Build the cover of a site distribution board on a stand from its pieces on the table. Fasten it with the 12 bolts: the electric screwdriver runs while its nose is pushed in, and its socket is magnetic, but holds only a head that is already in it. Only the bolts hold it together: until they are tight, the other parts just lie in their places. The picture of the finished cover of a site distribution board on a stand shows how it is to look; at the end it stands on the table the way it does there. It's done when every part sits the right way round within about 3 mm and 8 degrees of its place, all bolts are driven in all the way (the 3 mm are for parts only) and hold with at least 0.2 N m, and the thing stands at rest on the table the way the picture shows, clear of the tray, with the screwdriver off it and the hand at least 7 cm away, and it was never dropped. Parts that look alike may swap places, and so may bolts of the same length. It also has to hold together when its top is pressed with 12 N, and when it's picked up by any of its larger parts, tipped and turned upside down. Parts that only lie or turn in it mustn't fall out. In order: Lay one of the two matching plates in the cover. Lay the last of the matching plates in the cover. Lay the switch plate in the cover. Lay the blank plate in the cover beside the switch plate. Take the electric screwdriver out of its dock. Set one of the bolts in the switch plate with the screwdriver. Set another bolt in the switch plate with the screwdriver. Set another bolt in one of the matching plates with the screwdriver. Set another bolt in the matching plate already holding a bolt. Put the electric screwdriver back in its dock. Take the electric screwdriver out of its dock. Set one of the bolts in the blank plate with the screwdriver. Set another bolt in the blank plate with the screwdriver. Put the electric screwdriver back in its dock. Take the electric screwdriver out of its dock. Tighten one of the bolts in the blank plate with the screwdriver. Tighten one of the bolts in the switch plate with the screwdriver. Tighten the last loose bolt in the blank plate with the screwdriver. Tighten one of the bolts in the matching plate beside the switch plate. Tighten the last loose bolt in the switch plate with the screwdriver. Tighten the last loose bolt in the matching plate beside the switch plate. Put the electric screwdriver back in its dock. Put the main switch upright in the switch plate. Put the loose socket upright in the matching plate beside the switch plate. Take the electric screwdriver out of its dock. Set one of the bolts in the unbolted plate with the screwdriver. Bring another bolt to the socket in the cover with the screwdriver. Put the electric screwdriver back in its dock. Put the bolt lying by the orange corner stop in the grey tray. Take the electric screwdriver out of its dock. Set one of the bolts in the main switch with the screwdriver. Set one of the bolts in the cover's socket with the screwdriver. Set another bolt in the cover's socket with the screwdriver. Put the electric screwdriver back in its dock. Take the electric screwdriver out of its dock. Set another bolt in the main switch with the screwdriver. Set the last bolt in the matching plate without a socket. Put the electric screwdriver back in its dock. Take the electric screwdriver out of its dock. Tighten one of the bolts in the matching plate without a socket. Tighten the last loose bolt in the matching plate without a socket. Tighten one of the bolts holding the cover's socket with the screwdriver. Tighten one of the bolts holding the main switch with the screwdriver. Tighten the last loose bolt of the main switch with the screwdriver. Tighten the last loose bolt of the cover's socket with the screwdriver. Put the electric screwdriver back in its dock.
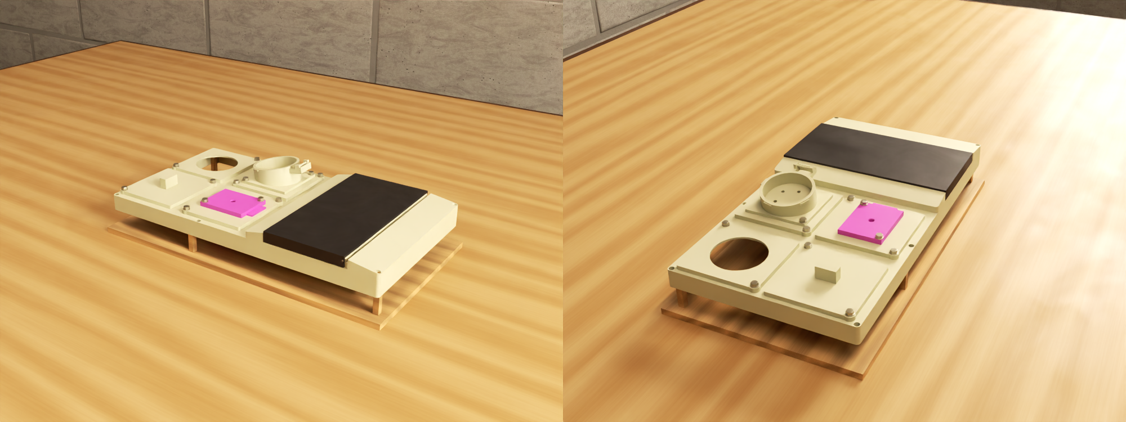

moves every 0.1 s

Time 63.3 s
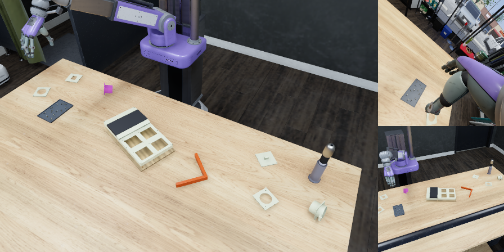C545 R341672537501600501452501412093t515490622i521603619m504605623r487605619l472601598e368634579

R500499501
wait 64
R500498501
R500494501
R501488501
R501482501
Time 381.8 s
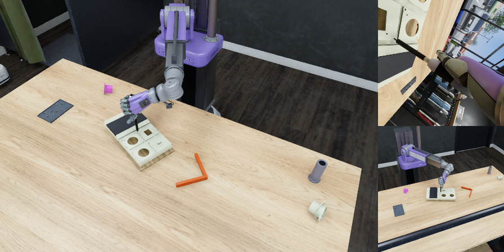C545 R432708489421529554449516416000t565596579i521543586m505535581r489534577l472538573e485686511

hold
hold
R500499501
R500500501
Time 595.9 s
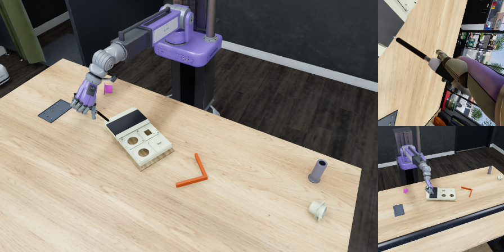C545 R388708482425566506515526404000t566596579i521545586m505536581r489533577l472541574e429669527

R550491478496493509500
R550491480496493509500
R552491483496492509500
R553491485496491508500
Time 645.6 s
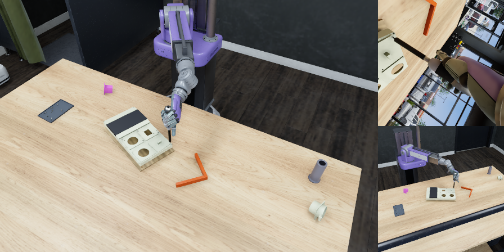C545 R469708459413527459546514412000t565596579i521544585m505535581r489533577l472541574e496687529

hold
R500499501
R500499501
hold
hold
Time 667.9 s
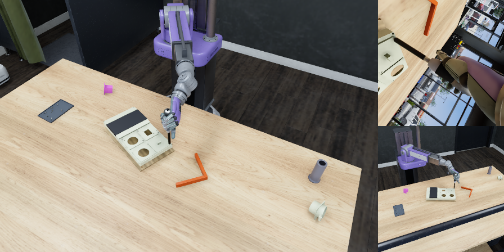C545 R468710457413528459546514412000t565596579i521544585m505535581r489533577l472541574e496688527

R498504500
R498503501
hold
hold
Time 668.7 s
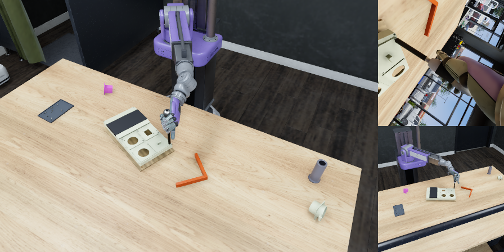C545 R468710457413529459546514412000t565596579i521544585m505535581r489533577l472541574e495689526

hold
hold
hold
hold
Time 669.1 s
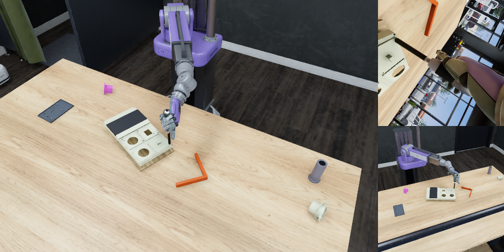C545 R468711457413529459546514412000t565596579i521544585m505535581r489533577l472541574e495689526

hold
hold
hold
hold
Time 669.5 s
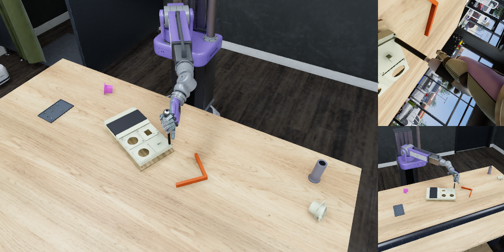C545 R468711457413529459546514412000t565596579i521544585m505535581r489533577l472541574e495689526

hold
R500499501
R501498502
hold
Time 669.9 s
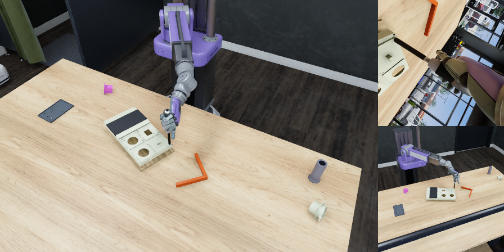C545 R468710457413528459546514412000t565596579i521544585m505535581r489533577l472541574e496688527

hold
hold
hold
hold
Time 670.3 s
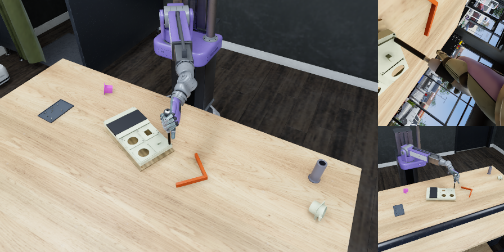C545 R469710457413528459546514412000t565596579i521544585m505535581r489533577l472541574e496689527

R500500501
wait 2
R499499502
R495500503498500496500
R489501505497500491500
R484503506496500487500
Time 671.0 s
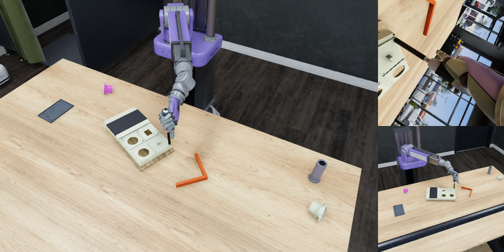C545 R467711458415532459546509412000t565596579i521544585m505535581r489533577l472541574e493688528

R482504507495500485500
R483506507495500484500
R483507507495500485500
R486506506495500487500
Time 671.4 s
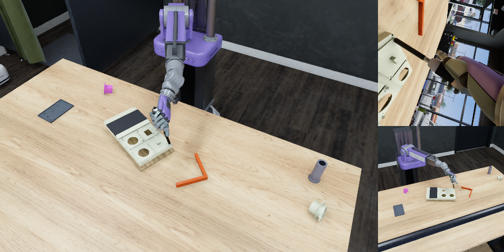C545 R460714461423547456546492412000t565596579i521544585m505535581r489533577l472541574e483689532

R490505505496500490500
R494503503
R498500501500499498500
R500497500
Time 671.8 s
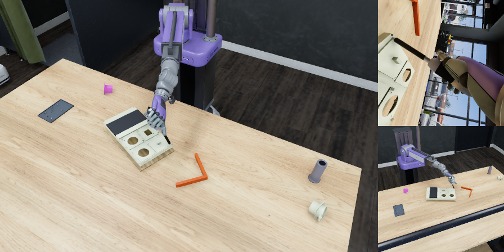C545 R457716462428553454545485412000t565596579i521544585m505535581r489533577l472541574e479690534

R501496500
hold
R500497502
hold
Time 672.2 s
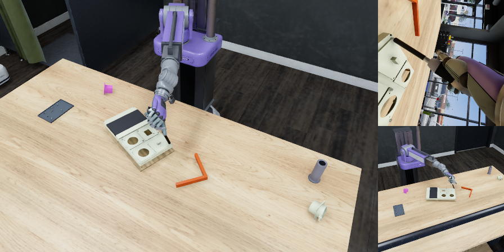C545 R457715461428552454546485412000t565596579i521544585m505535581r489533577l472541574e479690534

hold
hold
hold
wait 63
R499497501
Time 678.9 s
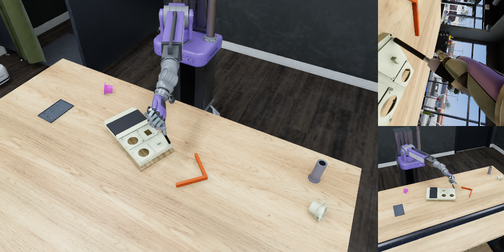C545 R457715461428552454546485412000t565596579i521544585m505535581r489533577l472541574e479689534

R499495501
R499492501500500501500
R500488501501500503500
R503485500502500506500
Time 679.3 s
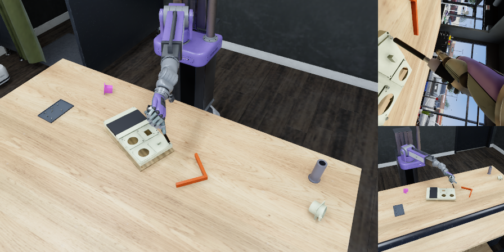C545 R457712461427551454546487412000t565596579i521544585m505535581r489533577l472541574e479687534

R505483500502501509500
R508481499503501512500
R511481499504500514500
R508484498504501514500
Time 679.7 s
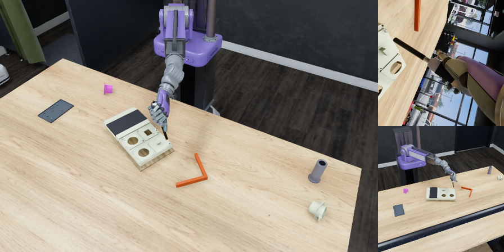C545 R460705460419540456547499412000t565596579i521544585m505535581r489533577l472541574e485683532

R500486499504503513500
R488489499504505510500
R478492499504508507500
R467496501503510503500
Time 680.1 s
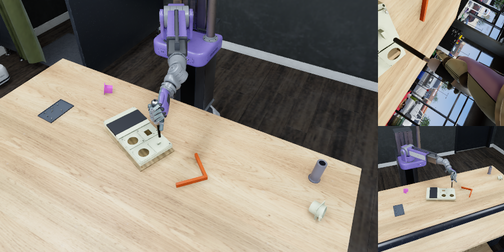C545 R455700460411529465540511409000t565596579i521544585m505535581r489533577l472541574e487681528

R458499503502512500500
R452499505501513499500
R450499506501513499500
R449498507502513499500
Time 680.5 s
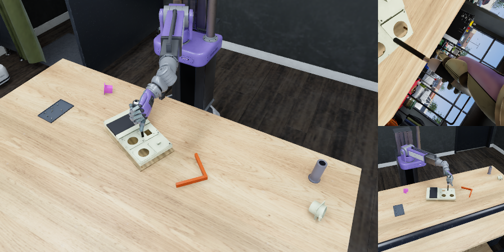C545 R436700462406529482523513404000t565596579i521544585m505535581r489533577l472541574e477680523

R449498508502514499500
R450499510501514499500
R451501512500514500500
R452502514500514500500
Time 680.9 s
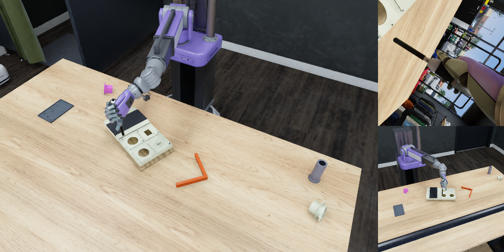C545 R414701466405530502503515401000t565596579i521544585m505535581r489533577l472541574e464680518

R453501514501514499500
R453501514501513499500
R453502515500513500500
R452502518500514500500
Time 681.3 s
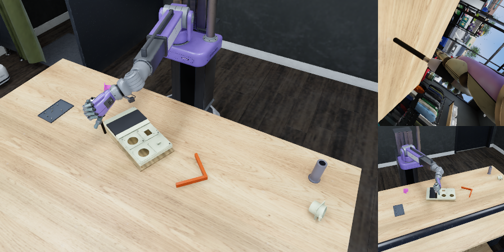C545 R394702473407530521484516403000t565596579i521544585m505535581r489533577l472541574e450680514

R453502520500514500500
R454502522500514500500
R456502523499514500500
R456503524499514500500
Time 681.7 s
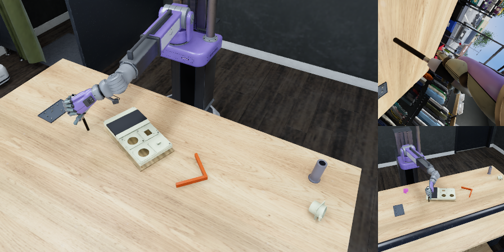C545 R375704482413529540464516408000t565596579i521544585m505535581r489533577l472541574e435682512

R456503525500514501500
R456505527500514501500
R457507529499514501500
R458508532499515501500
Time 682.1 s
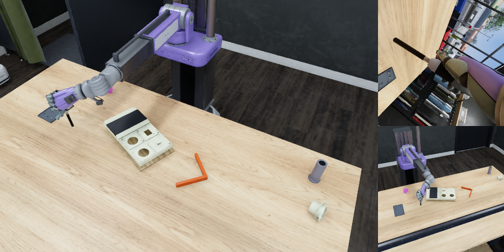C545 R356706494423528557445515418000t565596579i521544585m505535581r489533577l472541574e420685512

R458507533499515501500
R458507534499514502500
R460509533500514502500
R464511529500512501500
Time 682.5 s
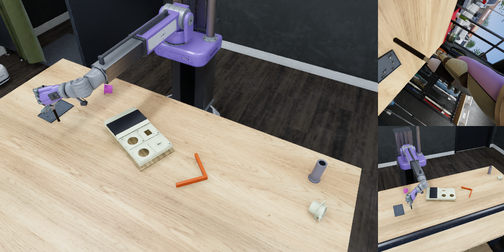C545 R339710508436526572428513431000t565596579i521544585m505535581r489533577l472541574e403689514

R468513524499509501500
R475512518499506501500
R482511511
R490508506500501500500
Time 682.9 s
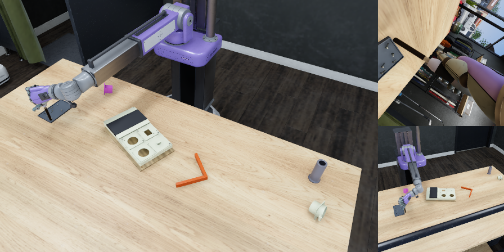C545 R328716516443526578422512439000t565596579i521544585m505535581r489533577l472541574e392695516

R496505503
R499502502
hold
hold
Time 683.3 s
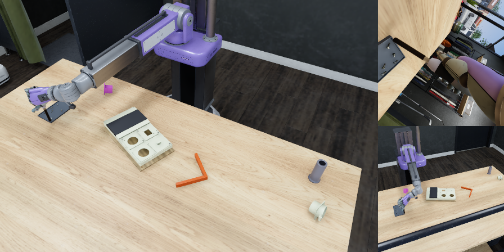C545 R327718517443526578422511439000t565596579i521544585m505535581r489533577l472541574e391697516

R500498501499500500500
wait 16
R500499503
R500499506
R499500509
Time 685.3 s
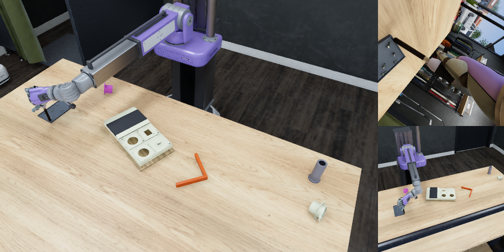C545 R327718518443526578422511439000t565596579i521544585m505535581r489533577l472541574e391697517

R499501512
R499502513
R499501511
R499501506
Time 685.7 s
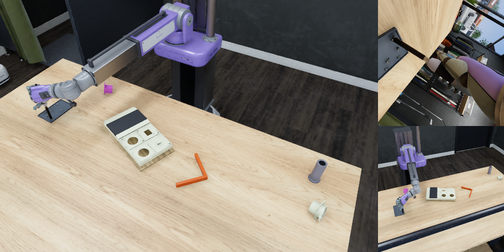C545 R326719523443526578422511439000t565596579i521544585m505535581r489533577l472541574e391697522

R500501502
R500501501
R500501502
hold
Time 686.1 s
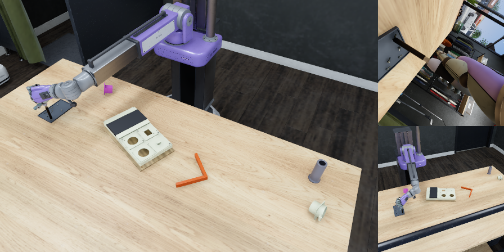C545 R326720523443526578422511439000t565596579i521544585m505535581r489533577l472541574e391698522

hold
hold
hold
R501499501
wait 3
R504500501499504499500
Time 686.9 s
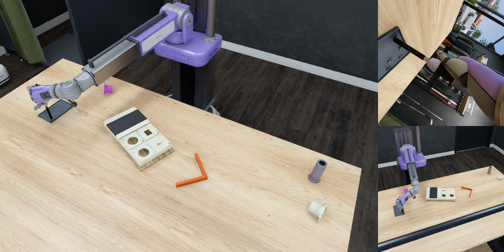C545 R326720523443526578422511439000t565596579i521544585m505535581r489533577l472541574e391699523

R507500501499508499500
R506500499500506500500
R503499497
R502499496
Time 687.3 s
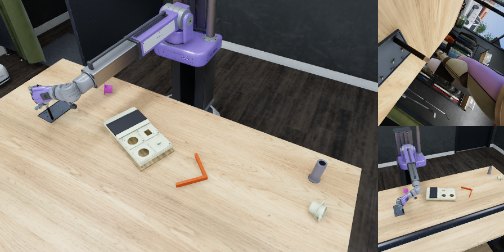C545 R328720523449526582417511445000t565596579i521544585m505535581r489533577l472541574e391698519

R501499496
R500499496
R500499497
R500499498
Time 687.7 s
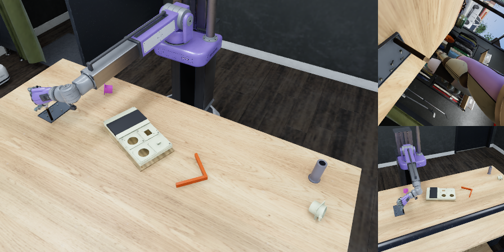C545 R328720521449526582417511445000t565596579i521544586m505535581r489533577l472541574e391699517

R501498499
R501497499
R501496500
R500494501
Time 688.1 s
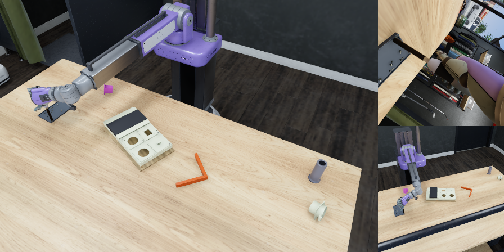C545 R329720520449525582417511445000t565596579i521544585m505535581r489533577l472541574e391698516

R500494502
R500495504497502499500
R500498507494503498500
R500500513490505498500
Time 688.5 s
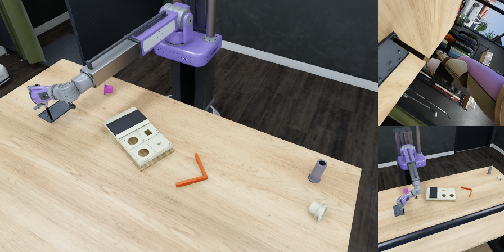C545 R329719522451529582416510446000t565596579i521544585m505535581r489533577l472541574e390696517

R500502519487507497500
R500503520486508496500
R501504520485509496500
R501506520485509497500
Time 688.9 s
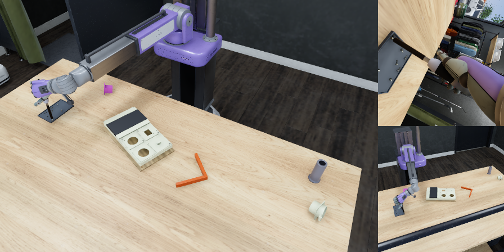C545 R329721529462547580411504455000t565596579i521544585m505535581r489533577l472541574e388692524

R502508520485509497500
R503509519485508496500
R504510518485508496500
R504510517485509496500
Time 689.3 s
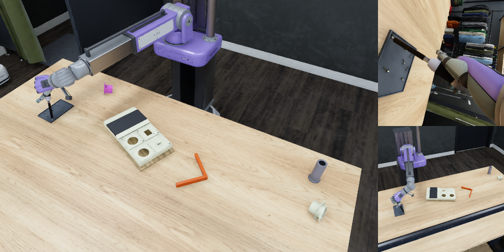C545 R331726537474565571406500466000t565596579i521544585m505535581r489533577l472541574e386690533

R504511517485509496500
R505512516485509496500
R507514514484509496500
R507514513484509497500
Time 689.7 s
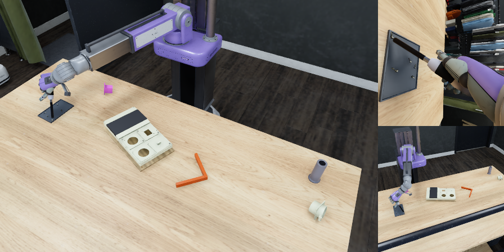C545 R333733543487580558402499479000t565596579i521544585m505535581r489533577l472541574e384690542

R507514512485508497500
R507515511485508496500
R507517511485509496500
R508518510486508496500
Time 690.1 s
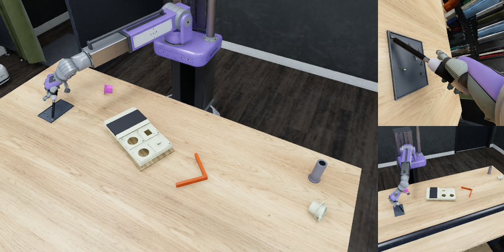C545 R336741547497592540400501492000t565596579i521544585m505535581r489533577l472541574e384692551

R508517508487507497500
R506513506489506498500
R504508504492504498500
R503504502496502499500
